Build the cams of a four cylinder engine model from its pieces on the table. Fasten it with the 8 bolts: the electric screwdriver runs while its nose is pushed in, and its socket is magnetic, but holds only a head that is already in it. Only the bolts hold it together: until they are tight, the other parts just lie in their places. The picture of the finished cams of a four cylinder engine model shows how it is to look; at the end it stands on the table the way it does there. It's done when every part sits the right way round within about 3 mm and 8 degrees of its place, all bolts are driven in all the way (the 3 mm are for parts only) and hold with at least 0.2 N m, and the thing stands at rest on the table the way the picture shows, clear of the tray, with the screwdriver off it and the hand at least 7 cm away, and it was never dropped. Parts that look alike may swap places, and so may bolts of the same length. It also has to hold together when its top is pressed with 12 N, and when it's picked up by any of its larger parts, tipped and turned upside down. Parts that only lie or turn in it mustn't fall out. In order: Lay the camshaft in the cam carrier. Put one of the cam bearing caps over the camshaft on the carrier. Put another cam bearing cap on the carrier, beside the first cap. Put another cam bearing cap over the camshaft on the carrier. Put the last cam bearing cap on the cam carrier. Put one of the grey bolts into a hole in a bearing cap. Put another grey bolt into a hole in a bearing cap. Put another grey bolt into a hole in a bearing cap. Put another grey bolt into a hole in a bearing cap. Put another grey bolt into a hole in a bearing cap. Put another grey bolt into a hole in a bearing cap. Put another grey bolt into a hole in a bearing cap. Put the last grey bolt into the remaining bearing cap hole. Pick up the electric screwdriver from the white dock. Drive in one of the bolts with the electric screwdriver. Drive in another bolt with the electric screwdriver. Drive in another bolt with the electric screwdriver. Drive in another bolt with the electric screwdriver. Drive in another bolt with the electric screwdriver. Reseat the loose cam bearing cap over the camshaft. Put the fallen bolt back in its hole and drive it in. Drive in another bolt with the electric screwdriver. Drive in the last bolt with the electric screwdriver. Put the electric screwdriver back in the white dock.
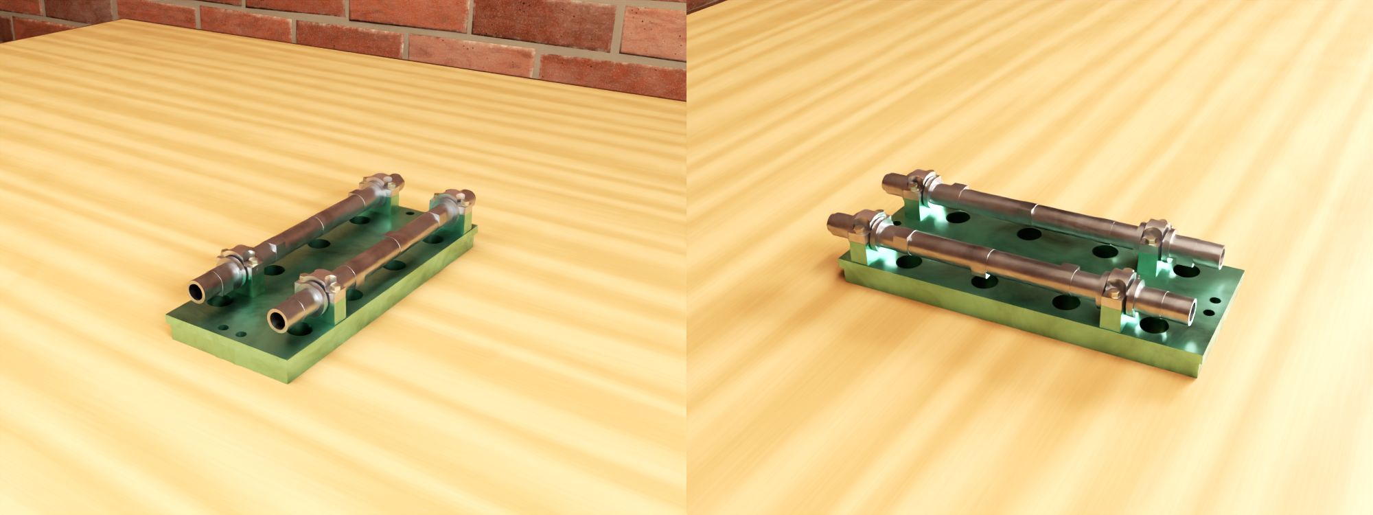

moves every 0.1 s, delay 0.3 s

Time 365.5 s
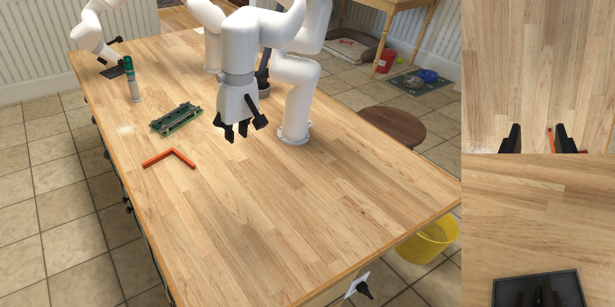C542 R366694642550574545568500426007e424592626 L507635414500600500417500445034e567559502

hold
hold
hold
hold
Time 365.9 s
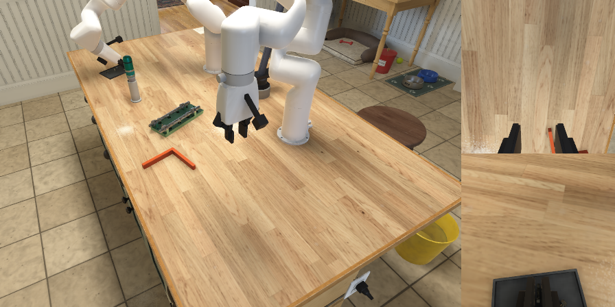C542 R366694642550574545568500426006e424592626 L507635414500600500417500445034e567559502

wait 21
R500499500
R501496499
R505492497499499501500e506490504
R509490494498497502500
R516489491496496503500
R523488485494494503500
R530488480492492504500
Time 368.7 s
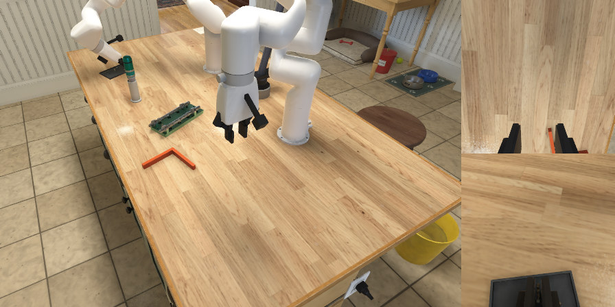C542 R367692641548575545569500427006e426590626 L507635414500600500417500445034e567559502

R537490476490491505500
R540491476489490506500
R540491475489488506500
R540492474488487505500
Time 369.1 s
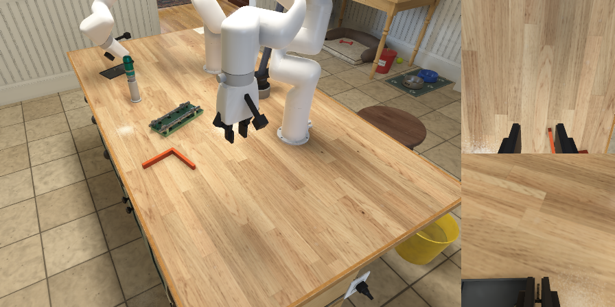C542 R378687633540582542576497435006e437577628 L507635414500600500417500445034e567559502

R539492475487488504500
R537493476487488504500
R534494476487488504500
R534495476486487504500
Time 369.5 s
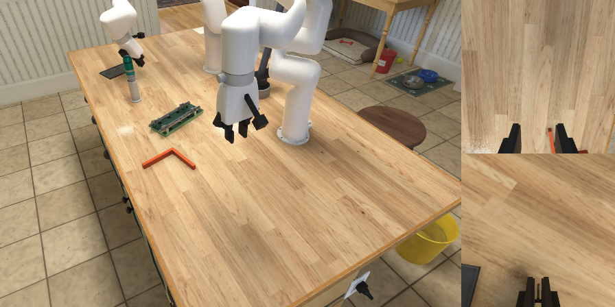C542 R396683622525591533587494451006e457564631 L507635414499600500417500445034e567559502

R532495476486487503500
R529495476487488502500
R527494476486488502500
R525496476486487501500
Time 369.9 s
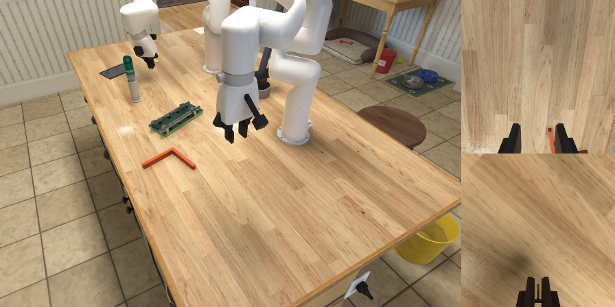C542 R411681611514597518595492470006e478559636 L507635414500600500417500445034e567559502

R523497474486487501500
R521497473486488500500
R521496472486487500500
R519497470486487499500
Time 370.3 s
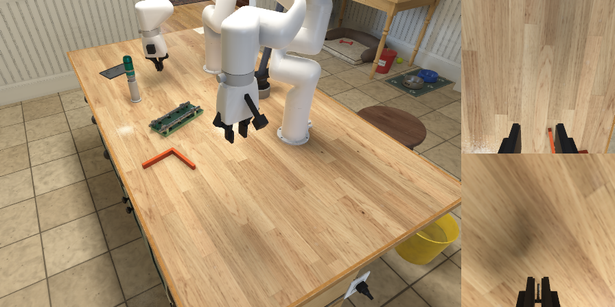C542 R422679600509600501599491491006e493559641 L507635414500600500417500445034e567559502

R518497468486488498500
R518498466486488498500
R517499464486487498500
R516499463486487497500
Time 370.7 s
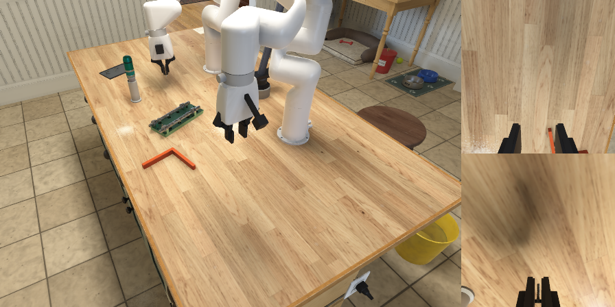C542 R431678587510598483599492512006e498560647 L507635414500600500417500445034e567559502

R517499460485487497500
R517501459486488496500
R517502458487488496500
R516503457487489496500
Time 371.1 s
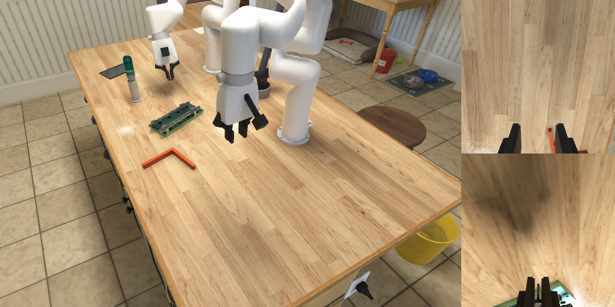C542 R438677571518592466594494532006e493559647 L507635414500600500417500445034e567559502

R515505458488490496500
R512508465490491497500
R509510471492493498500
R506512480495496498500
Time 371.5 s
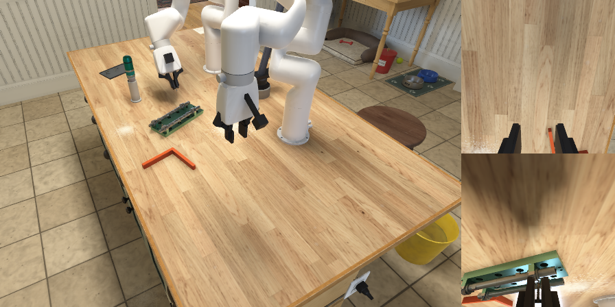C542 R446678553530583453587497549006e483558638 L507635414500600500417500445034e567559502

R504511488497498498500
R501508495
R500505498
R499502499
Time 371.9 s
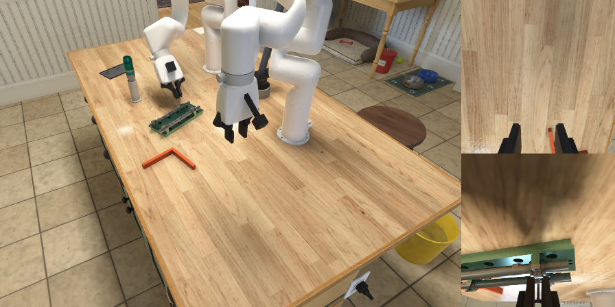C542 R449682543536578449582499557006e476560627 L507635414500600500417500445034e567559502

hold
hold
hold
hold
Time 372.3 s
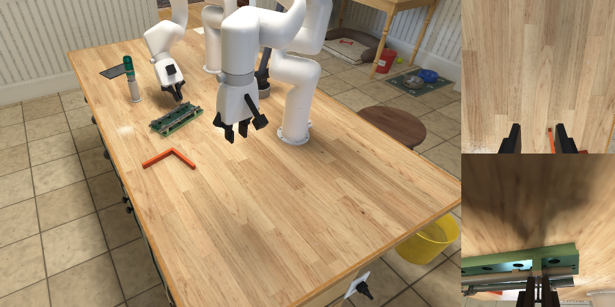C542 R449685542537577448582499557006e475561624 L507635414500600500417500445034e567559502

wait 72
R500501500499500502500
R500502501498500504500
R500504501498500504500
R500506500
R501507500
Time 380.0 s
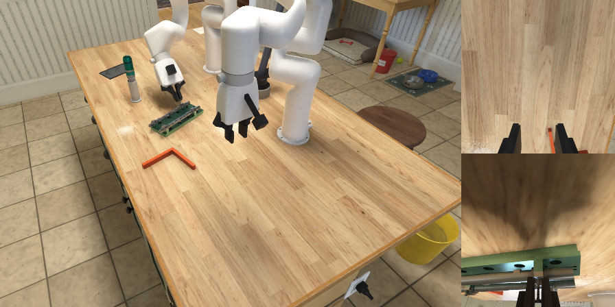C542 R449685542536577447582501557006e475561624 L507635414500600500417500445034e567559502

R500505500
R499504500
R499503500
R500502500
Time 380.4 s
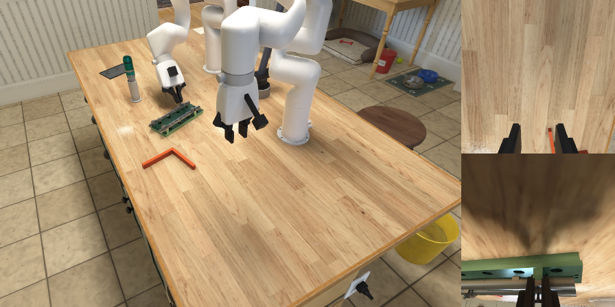C542 R449688542534577446582504557006e474561622 L507635414500600500417500445034e567559502

R500502500
R501502500
R501502500
hold
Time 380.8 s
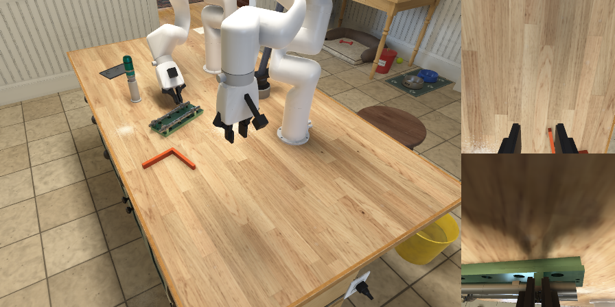C542 R449689542534577446582504557006e474561621 L507635414500600500417500445034e567559502

R501502501
hold
R500502501
hold
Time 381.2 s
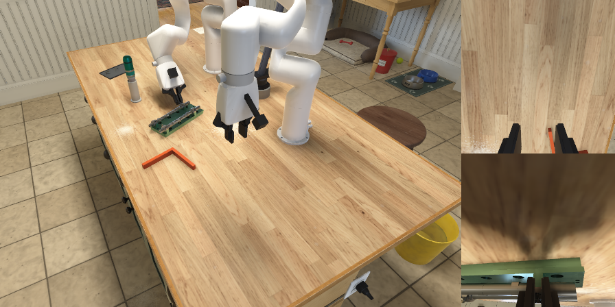C542 R449689542534577446582505557006e473562621 L507635414500600500417500445034e567559502

hold
hold
hold
R500502500
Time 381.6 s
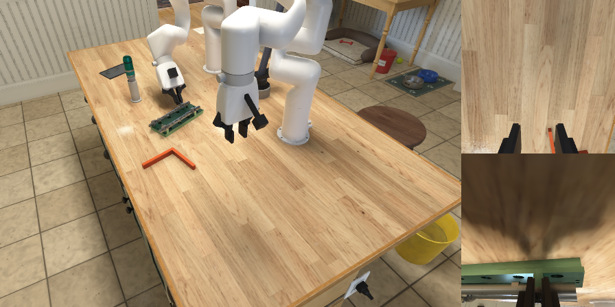C542 R449689542534577446582505557006e473562621 L507635414500600500417500445034e567559502

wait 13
R500501499
hold
R499501500
hold
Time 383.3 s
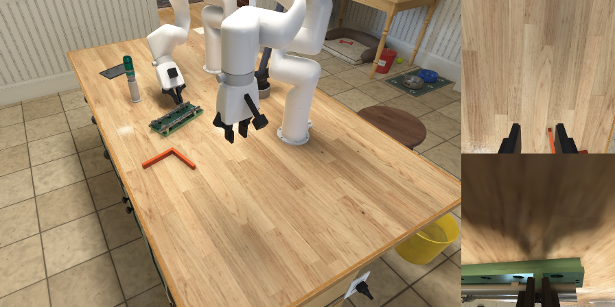C542 R449689542534577446582504557006e473562621 L507635414500600500417500445034e567559502

R500501500
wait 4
Re495500501
hold
hold
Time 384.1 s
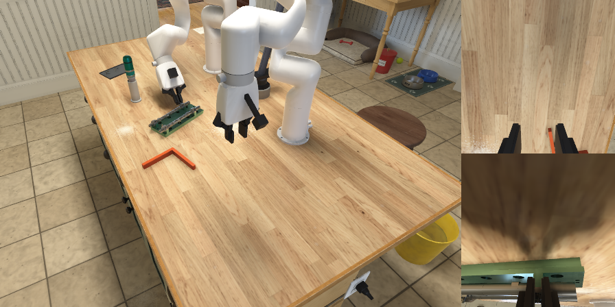C542 R449689542534577446582504557006e473562621 L507635414500600500417500445034e567559502

hold
R500500500500500500515
R500499500500500500509
R500498500
hold
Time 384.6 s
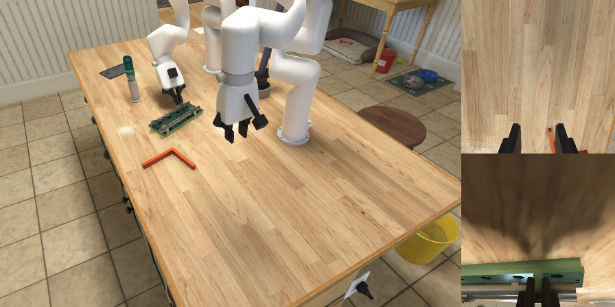C542 R449689542534577446582504557006e472562622 L507635414500600500417500445034e567559502

hold
hold
hold
hold
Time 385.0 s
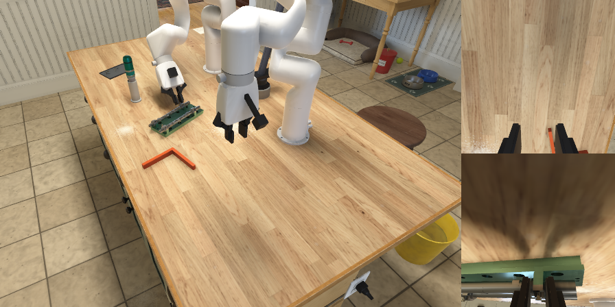C542 R449688542534577446582504557015e473561622 L507635414500600500417500445034e567559502

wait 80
R500499500
R500497500
R499493501
R498489502500500501500
R494483504499500504500
R491479506499499507500
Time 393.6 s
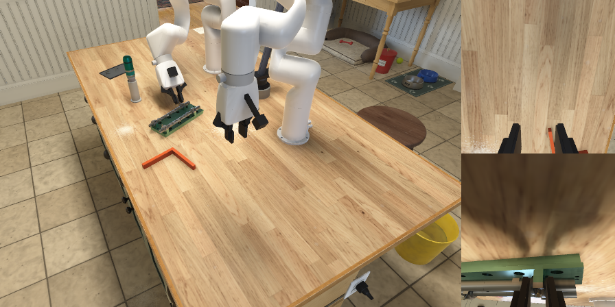C542 R449688542534577446582504557015e473561622 L507635414500600500417500445034e567559502

R485475509498499510500
R481473513498499512500
R477473517498499515500
R475475519499499517503
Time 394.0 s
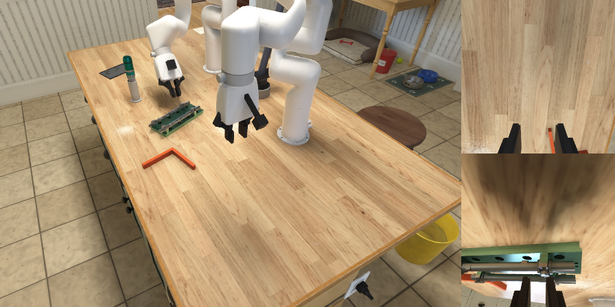C542 R447681544530578445581510558015e478559629 L507635414500600500417500445034e567559502

R473477521500498518500
R474479521500498518500
R474482522501498518495
R475484521503498518500
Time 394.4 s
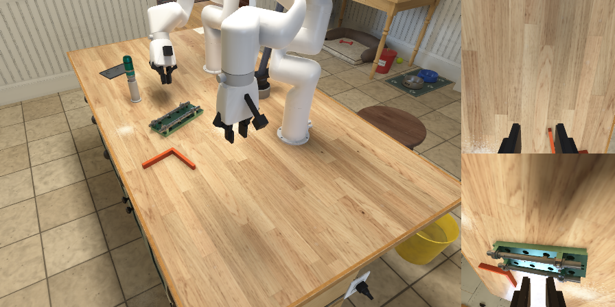C542 R436668552510582443575531559017e489558642 L507635414500600500417500445034e567559502

R474485524504498518500
R474487525505497517506
R474489526505497517500
R474491527506497517500
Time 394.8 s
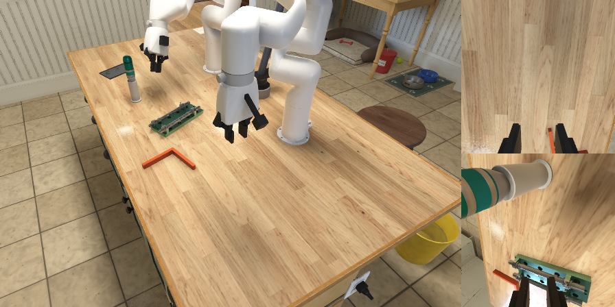C542 R425660562489583446561549562014e499561651 L507635414500600500417500445034e567559502

R474494529507498516500
R474495528508498515500
R474497530510497515500
R475499531511497515503
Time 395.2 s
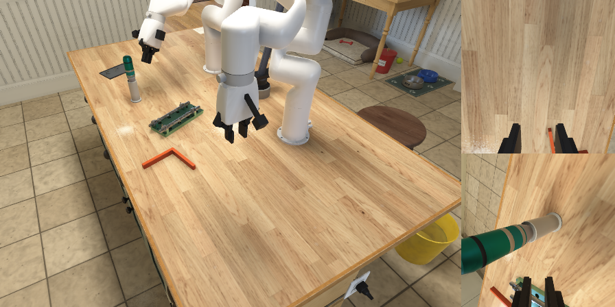C542 R413656574470583452545556569013e507563654 L507635414500600500417500445034e567559502

R475502533511497515503
R475504534512497514503
R476507535513497512503
R476509536513497512503
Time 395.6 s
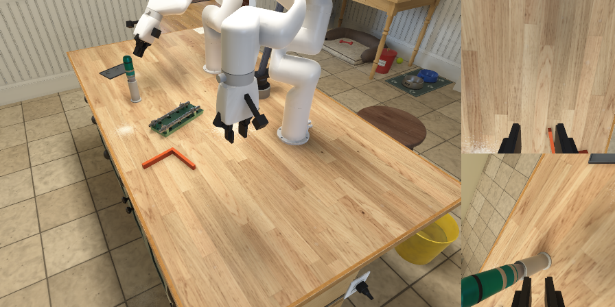C542 R402655588454580463529553580013e510564652 L507635414500600500417500445034e567559502

R477512537513497511503
R478514538514497511503
R479519538515498510503
R481523537515498508495
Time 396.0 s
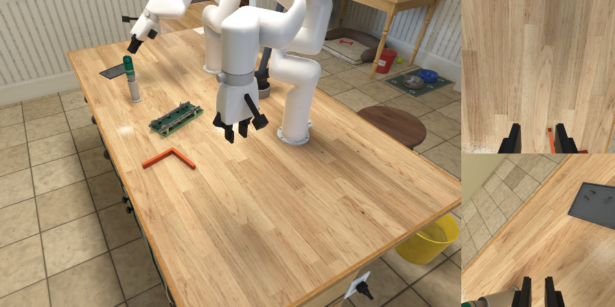C542 R393657602442577474517543589013e505562648 L507635414500600500417500445034e567559502

R482527538515498508500
R483529535514498507500
R485532531512498505500
R486530525510499504500
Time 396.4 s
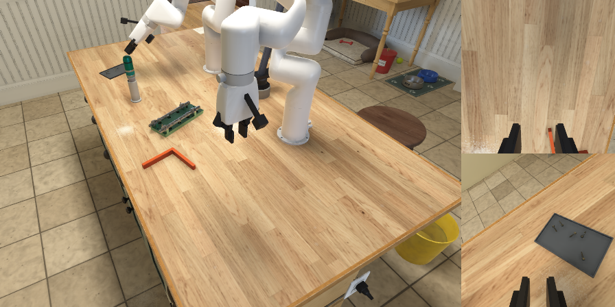C542 R383666621432572490507521598016e488558643 L507635414500600500417500445034e567559502

R489528519508499503500
R490523513505499503500
R493516507503500502500
R495510502
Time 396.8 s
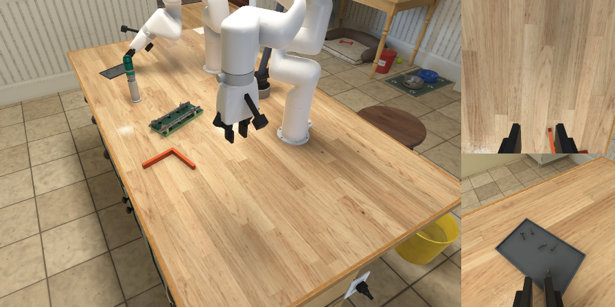C542 R376679633427569500503504600011e461562633 L507635414500600500417500445034e567559502

R497505500
hold
hold
hold
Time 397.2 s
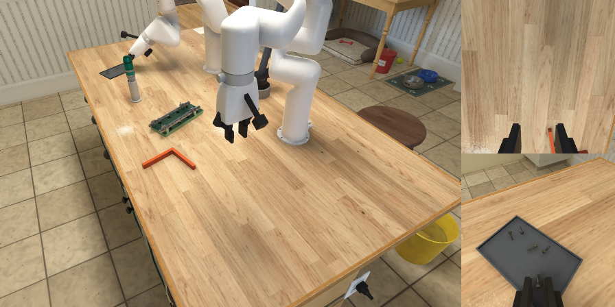C542 R374686636426567502503500600011e447569629 L507635414500600500417500445034e567559502

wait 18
R499501500
R498502500
R496503500500499500500
R493505500500498500500
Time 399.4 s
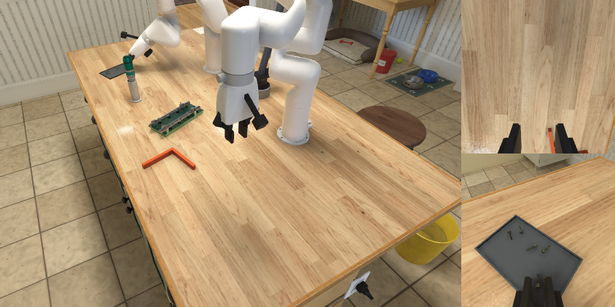C542 R374686636426567502503500600011e446570629 L507635414500600500417500445034e567559502

R492508500
R493510500500499500500
R493510499500498500500
R496510500
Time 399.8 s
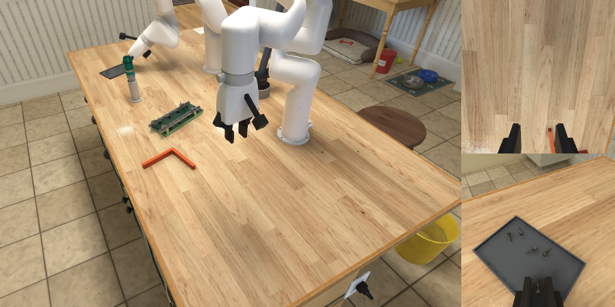C542 R371688636426567501501500600011e444571629 L507635414500600500417500445034e567559502

R498508500
R499507500
R499505500
hold
